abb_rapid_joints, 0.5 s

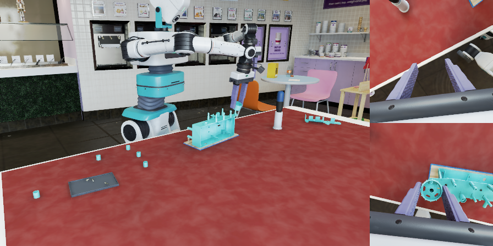R joints 97 6 -103 63 -70 85 70, 503 -8 157, -15 5 -99, -27 -96 0, 50. L joints 103 55 -88 102 -80 100 4, 451 280 259, 0 0 -100, -69 -72 0, 66. Torso joints 353. Base. Camera 960 -1222 462, -51 81 -30, 85 53 -1
T_ROB_R: MoveAbsJ [96.6,6.2,-102.9,63.2,-69.6,85.3,70.2], vmax, fine, tool0;
T_ROB_R: g_MoveTo 49.6;
T_ROB_L: MoveAbsJ [102.8,55.4,-88.3,102.3,-80.3,100.2,4.2], vmax, fine, tool0;
T_ROB_L: g_MoveTo 65.6;
Set_torso [353.1];
Set_base [0.0,0.0,0.0];

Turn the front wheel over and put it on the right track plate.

T_ROB_R: MoveAbsJ [102.9,8.7,-108.6,83.5,-81.8,75.0,88.2], vmax, fine, tool0;
T_ROB_R: g_MoveTo 40.1;
T_ROB_L: MoveAbsJ [102.5,55.5,-88.4,102.6,-80.6,99.9,4.3], vmax, fine, tool0;
Set_torso [356.2];
Set_base [0.0,-0.1,0.0];
